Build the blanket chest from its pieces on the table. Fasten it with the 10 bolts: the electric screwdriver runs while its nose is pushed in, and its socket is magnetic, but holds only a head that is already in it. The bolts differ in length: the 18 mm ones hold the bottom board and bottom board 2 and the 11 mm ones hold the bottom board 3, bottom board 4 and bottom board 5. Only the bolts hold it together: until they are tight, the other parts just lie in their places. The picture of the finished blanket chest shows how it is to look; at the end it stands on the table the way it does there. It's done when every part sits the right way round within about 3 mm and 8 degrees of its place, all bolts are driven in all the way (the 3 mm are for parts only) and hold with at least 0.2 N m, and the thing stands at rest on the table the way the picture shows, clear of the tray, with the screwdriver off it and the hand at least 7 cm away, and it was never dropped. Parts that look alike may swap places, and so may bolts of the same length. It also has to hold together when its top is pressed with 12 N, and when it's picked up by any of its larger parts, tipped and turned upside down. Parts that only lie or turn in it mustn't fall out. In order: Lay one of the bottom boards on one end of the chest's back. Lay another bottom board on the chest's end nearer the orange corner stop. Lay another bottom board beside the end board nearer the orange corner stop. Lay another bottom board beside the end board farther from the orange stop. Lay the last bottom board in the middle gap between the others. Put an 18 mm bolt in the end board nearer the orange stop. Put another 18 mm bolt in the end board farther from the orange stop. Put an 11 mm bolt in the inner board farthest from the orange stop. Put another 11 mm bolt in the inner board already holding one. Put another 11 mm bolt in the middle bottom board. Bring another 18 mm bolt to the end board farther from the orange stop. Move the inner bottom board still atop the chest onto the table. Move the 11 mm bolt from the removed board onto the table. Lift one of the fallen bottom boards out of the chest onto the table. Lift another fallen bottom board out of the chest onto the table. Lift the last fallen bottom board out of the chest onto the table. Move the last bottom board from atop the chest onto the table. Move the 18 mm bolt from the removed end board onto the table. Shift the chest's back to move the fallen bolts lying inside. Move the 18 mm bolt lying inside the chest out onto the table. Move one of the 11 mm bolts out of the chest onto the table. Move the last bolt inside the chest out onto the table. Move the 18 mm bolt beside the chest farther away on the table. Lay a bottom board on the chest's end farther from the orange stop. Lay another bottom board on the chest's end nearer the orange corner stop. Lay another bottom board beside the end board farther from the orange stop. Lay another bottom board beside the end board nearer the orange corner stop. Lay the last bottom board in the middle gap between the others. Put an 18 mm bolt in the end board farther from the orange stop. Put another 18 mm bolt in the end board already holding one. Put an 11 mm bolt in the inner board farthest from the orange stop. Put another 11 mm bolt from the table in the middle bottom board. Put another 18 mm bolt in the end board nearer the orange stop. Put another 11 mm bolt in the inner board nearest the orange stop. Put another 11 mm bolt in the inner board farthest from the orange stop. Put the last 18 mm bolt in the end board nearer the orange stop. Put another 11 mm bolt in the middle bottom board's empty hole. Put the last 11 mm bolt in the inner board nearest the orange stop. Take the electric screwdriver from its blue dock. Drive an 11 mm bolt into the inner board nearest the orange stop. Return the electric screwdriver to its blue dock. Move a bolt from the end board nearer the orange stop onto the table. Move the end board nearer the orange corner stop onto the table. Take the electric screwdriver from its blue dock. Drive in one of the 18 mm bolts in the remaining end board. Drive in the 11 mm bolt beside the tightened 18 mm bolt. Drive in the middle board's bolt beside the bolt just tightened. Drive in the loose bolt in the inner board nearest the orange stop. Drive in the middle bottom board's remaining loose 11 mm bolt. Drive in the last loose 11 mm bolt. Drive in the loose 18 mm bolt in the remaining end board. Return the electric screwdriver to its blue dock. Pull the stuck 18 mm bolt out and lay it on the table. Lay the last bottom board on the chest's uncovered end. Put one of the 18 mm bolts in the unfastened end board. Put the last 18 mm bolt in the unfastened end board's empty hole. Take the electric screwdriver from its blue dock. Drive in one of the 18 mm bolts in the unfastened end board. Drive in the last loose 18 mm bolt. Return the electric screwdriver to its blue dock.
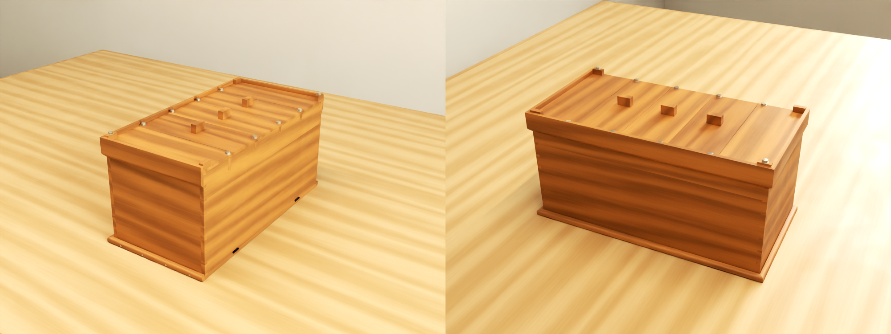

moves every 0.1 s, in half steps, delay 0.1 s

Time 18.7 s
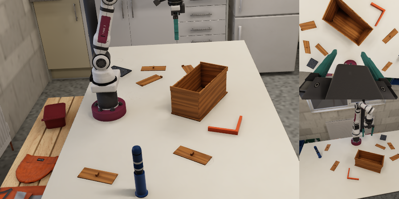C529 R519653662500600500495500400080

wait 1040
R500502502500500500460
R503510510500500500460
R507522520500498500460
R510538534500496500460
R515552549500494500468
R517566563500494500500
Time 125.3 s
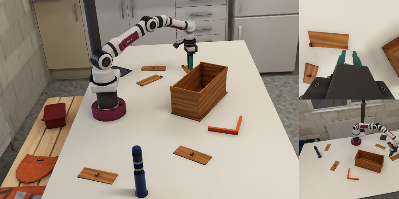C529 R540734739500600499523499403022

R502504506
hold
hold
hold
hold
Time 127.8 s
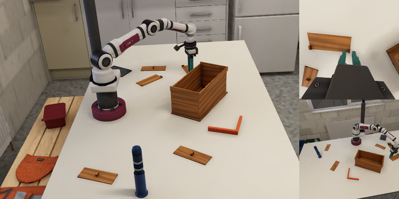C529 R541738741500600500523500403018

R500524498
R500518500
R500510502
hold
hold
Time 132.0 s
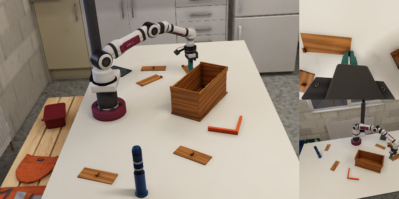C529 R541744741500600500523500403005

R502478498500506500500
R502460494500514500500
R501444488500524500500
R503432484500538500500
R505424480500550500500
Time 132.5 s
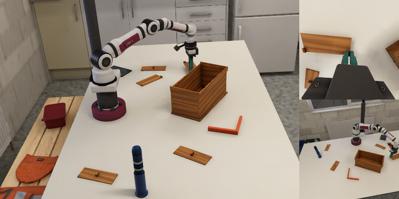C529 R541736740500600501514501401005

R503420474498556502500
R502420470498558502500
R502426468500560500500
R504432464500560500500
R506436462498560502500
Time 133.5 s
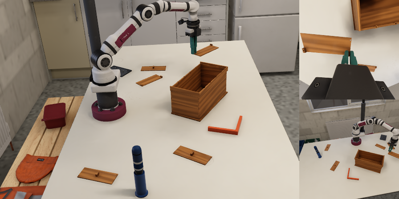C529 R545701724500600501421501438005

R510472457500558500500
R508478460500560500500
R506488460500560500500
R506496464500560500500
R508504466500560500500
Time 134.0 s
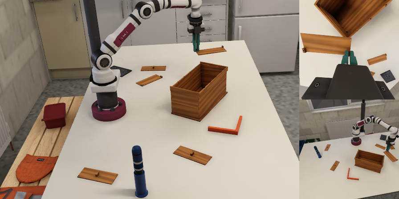C529 R547694713500600501401500488005

R508510470498558500500
R507522474498558500500
R505530478500554500500
R503534482500546500500
R501530486500534500500
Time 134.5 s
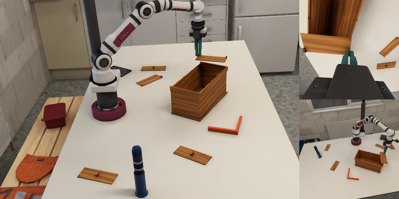C529 R549698706500600500408500539005

R500522492500520500500
R500514498500510498500
hold
hold
hold
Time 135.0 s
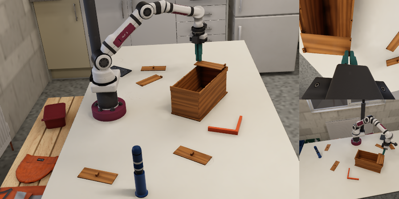C529 R550704704501600500417500555005

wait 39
R500502500
R500506500
R500512500
R500514502
R502514504
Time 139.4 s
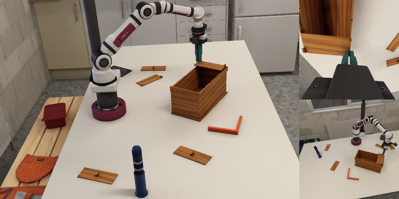C529 R550705704501600500416500555005

R502514504
R504510502
R504506500
R504504500
hold
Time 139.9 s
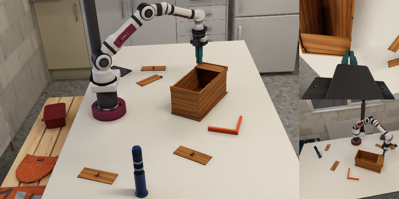C529 R550708704500600500416500555005

R502502500
R502502500
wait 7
R500502500500500500509
hold
R502502500500500500514
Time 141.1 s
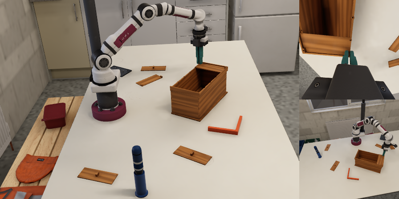C529 R551708704500600500417500555005

R502502500500500500505
hold
R502502500
hold
hold
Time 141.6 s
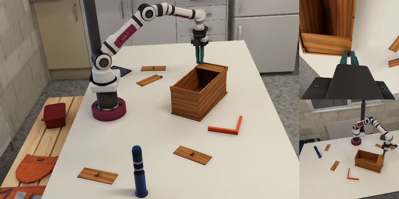C529 R551708704500600500417500555010

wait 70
R500500500
R500496502
R498488502
R496476502
R490468503502494500512
R476466505502484500500
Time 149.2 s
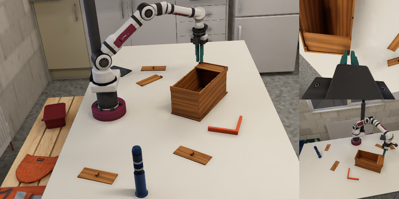C529 R550704705501600501416500554010

R456474508504474500500
R435488514504464502500
R417502519506456502500
R405514519506454502500
R399522520506458502500
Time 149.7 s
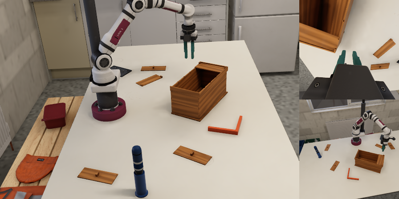C529 R532702708501600505403499524022

R397530526504460504500
R397536530504462504500
R397540530506464504500
R401544527506466502500
R405546523504466502500
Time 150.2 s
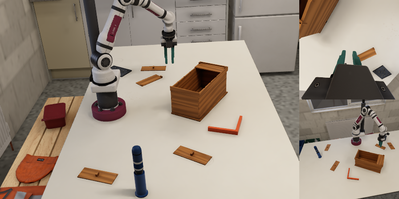C529 R509710715498600509400499494022

R407548521504464504500
R407552521506464504500
R407558521506464504500
R413562519506462504500
R419562516506460504500
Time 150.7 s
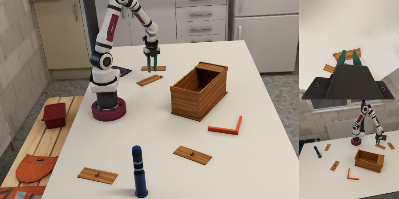C529 R485723720494599511407499463022

R429558512508462502500
R442550509506468502500
R462538508504478502500
R478522505504486502500
R490510503
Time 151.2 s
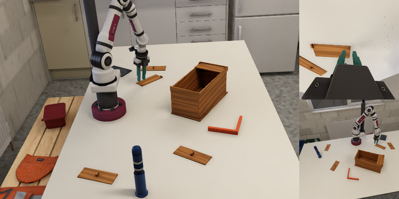C529 R470736723490599513421500439022

hold
hold
hold
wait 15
R500500500500498500496
R500502502
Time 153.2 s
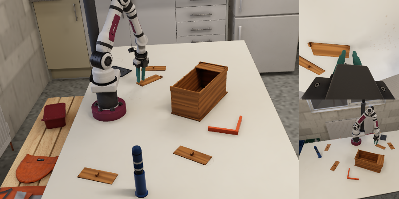C529 R469737723489598514422501438022

R500504502
R500510502
R498518500
R498520502
R500520502
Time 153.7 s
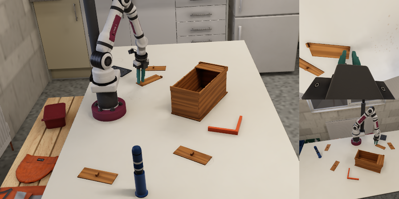C529 R469740723489598514422500437018

R500516502
R500512500
R500506500
hold
hold
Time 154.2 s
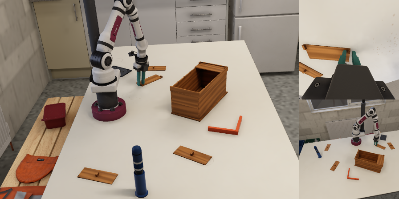C529 R469743723489598514422501437018

R500500500500500500482
hold
hold
hold
hold
hold
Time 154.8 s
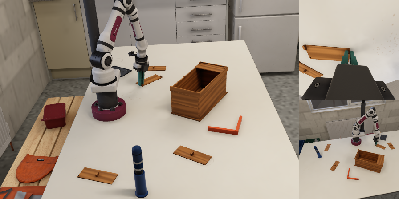C529 R469743723490598514422501437006

hold
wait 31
R500494500
R500484500
R504470498500504500500
R508456494500508500500
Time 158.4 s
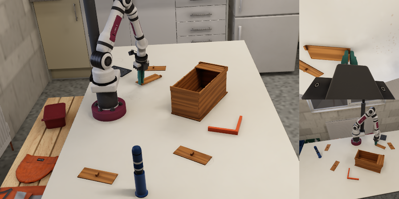C529 R469741723489598514422501437006

R519440487500514500500
R531432480498520500500
R547426473498528500500
R558422467498532500500
R562422459498534500500
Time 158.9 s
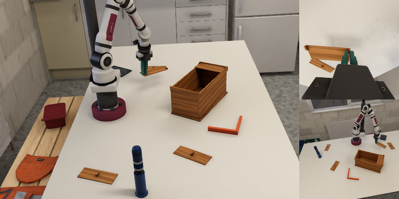C529 R477723719492598516412501452006

R559428451498532500500
R557434447498530500500
R555436443498528500500
R553438439498528498500
R550440433498528498500
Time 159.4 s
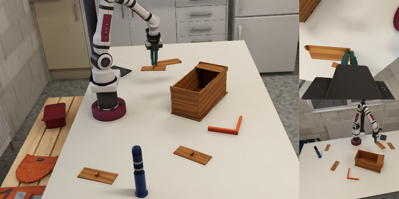C529 R492705706496598519403500478006

R548442427496528500500
R544442423496528500500
R542446420498528500500
R542452418498530500500
R537462412498532500500
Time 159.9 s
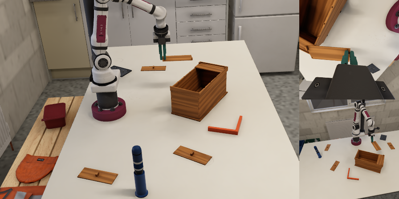C529 R504690686501598519400500503006

R533472406496532498500
R525486403496536498500
R517500401496538500500
R511520407498538500500
R507538415498538500500
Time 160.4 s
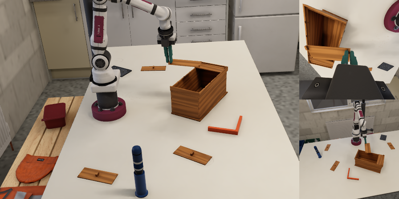C529 R511685662506598518406500534006

R504550434496532500500
R503552452496526500500
R502542472498516498500
R501528486498510498500
R502514494
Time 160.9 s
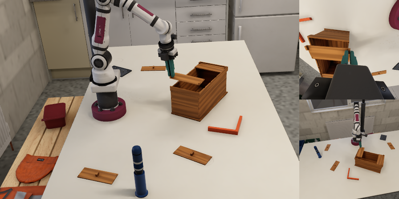C529 R512697649510598515416500554006

hold
R500502500
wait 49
R500502500
R502508500
R502514498500502498500
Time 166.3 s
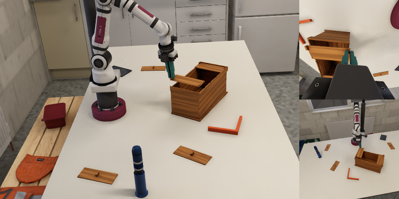C529 R512698649511598514417501555006

R502518496498504496500
R502524496498504496500
R502526498498504496500
R500524498498504498500
R498518498498504498500
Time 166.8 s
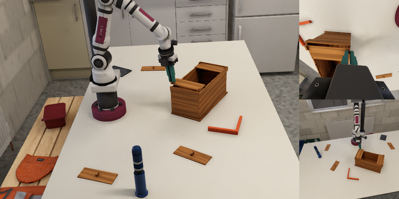C529 R513704648513598513418504557006

R500512496
R500508494
R500504494
R500502496
R502502496
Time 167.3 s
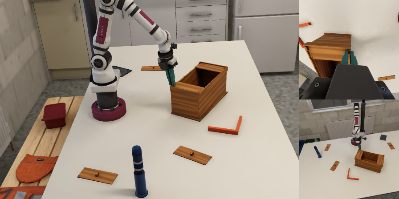C529 R512707647514598512419505559006

hold
hold
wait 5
R502502498500500500509
hold
R502502498500500498514
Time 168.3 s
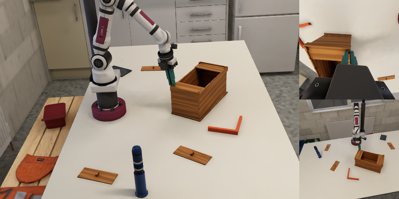C529 R512707647514598512419504558006

R504500498498500498505
R502500498
hold
hold
hold
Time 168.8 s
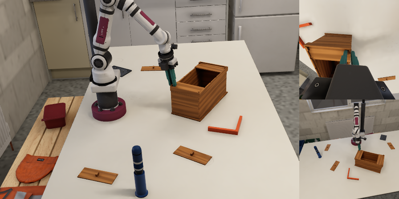C529 R513707646514598511419505558011

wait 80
R500496500
R500492500
R498484500
R498474498
R501470486498500502513
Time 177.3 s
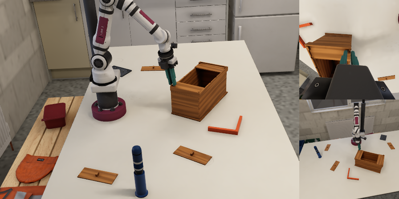C529 R513705646514598511419505558011

R506470464
R509482441496500502500
R514500421494500502500
R517518407492500504500
R519532399492500504500
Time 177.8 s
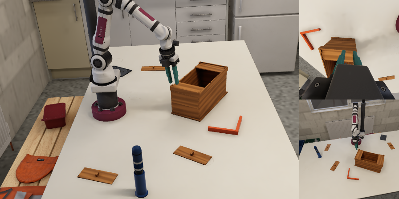C529 R515700633513599509419505558024

R516540397492500502500
R516544397492500502500
R519546399494500502500
R519548401494500504500
R519548401
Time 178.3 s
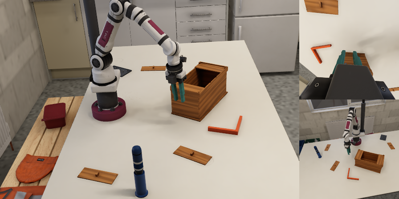C529 R519710609509599506419504558024

R519550403494500502500
R519552405492500502500
R517554407492500504500
R515554407
R515554405496500504500
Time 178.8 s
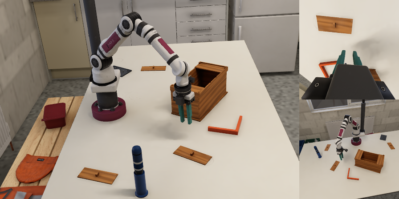C529 R524723584505600503418503558024

R513552407496500504500
R511546415494500504500
R510534433
R507522454496500502500
R505512474
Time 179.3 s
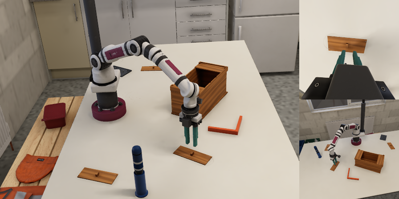C529 R527734563501600501418500558024

hold
hold
hold
hold
hold
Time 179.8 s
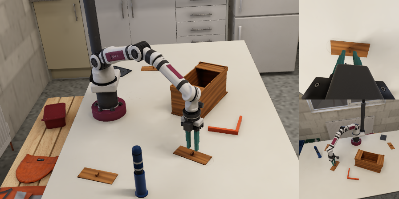C529 R527736559500600500418500558024

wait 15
R500502500500500500496
R500504500
R500508502
R498516502
R498522502
R498526502
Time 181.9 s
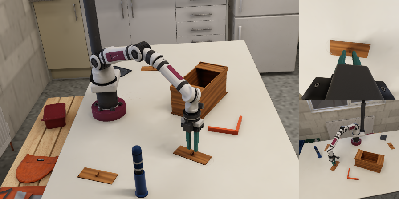C529 R527738560500600500418500558020

R498524502
R498518500
R498512500
hold
hold
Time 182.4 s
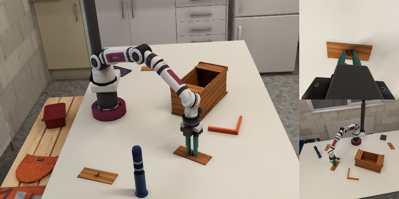C529 R526743560500600500418500558020

R500500500500500500480
hold
hold
hold
hold
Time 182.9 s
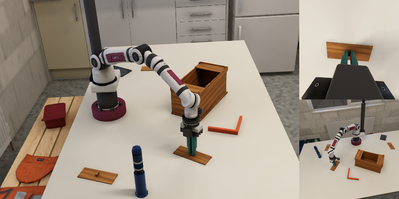C529 R526743560500600500418500558007

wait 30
R502492500
R502482500
R504464506
R505446514
R506430532
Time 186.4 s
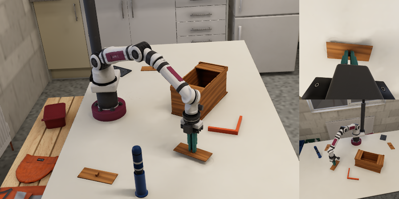C529 R527738561501600500418501558007

R509420550
R509418564502498502500
R510420574
R512426579
R515432585
